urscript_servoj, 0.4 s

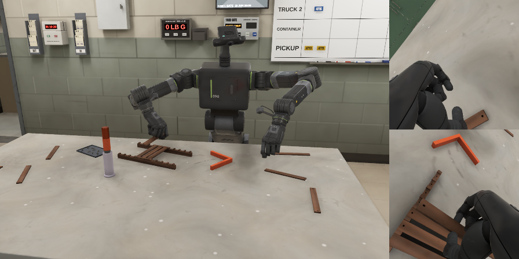R joints 78 43 -51 78 89 -91 -43, 563 -253 92, -8 -18 -98, 28 94 -19, 7, tips 17 31 106, 18 62 108, 6 45 63, -10 43 56, -22 42 51. L joints 115 43 -120 78 100 -37 9, 658 255 75, 0 -1 -100, -92 40 0, 18, tips 17 -24 106, 17 -70 107, 6 -44 74, -10 -40 66, -21 -39 60. Torso joints 180. Base. Camera 1977 209 618, -93 -19 -31, -19 98 -1
servoj([1.3619, 0.7519, -0.8920, 1.3635, 1.5464, -1.5957, -0.7573]) # right
rq_move(236) # right
set_thumb([0.017, 0.031, 0.106]) # right
set_index([0.018, 0.062, 0.108]) # right
set_middle([0.006, 0.045, 0.063]) # right
set_ring([-0.010, 0.043, 0.056]) # right
set_little([-0.022, 0.042, 0.051]) # right
servoj([2.0106, 0.7516, -2.0968, 1.3531, 1.7500, -0.6520, 0.1585]) # left
rq_move(207) # left
set_thumb([0.017, -0.024, 0.106]) # left
set_index([0.017, -0.070, 0.107]) # left
set_middle([0.006, -0.044, 0.074]) # left
set_ring([-0.010, -0.040, 0.066]) # left
set_little([-0.021, -0.039, 0.060]) # left
set_torso([0.180])
set_base([0.000, 0.000, 0.0000])

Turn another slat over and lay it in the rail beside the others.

servoj([1.3618, 0.7508, -0.8918, 1.3554, 1.5468, -1.5948, -0.7637]) # right
rq_move(255) # right
set_thumb([0.017, 0.035, 0.104]) # right
set_index([0.019, 0.056, 0.106]) # right
set_ring([-0.010, 0.043, 0.055]) # right
set_little([-0.021, 0.042, 0.051]) # right
servoj([2.0075, 0.7443, -2.0956, 1.3453, 1.7517, -0.6535, 0.1573]) # left
rq_move(208) # left
set_thumb([0.017, -0.024, 0.107]) # left
set_index([0.017, -0.069, 0.107]) # left
set_middle([0.006, -0.043, 0.074]) # left
set_ring([-0.010, -0.040, 0.065]) # left
set_little([-0.022, -0.039, 0.060]) # left
set_base([-0.009, 0.015, 0.0300])
